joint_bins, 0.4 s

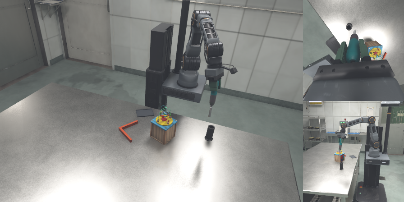R joints 67 8 100 11 59 126, 261 -408 342, 24 -16 -96, -31 -95 8, 30. Torso joints 480. Base. Camera 269 -1441 872, -27 80 -54, 94 35 5

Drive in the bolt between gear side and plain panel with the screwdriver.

164 117 121 125 138 139 0 128 128 128 128
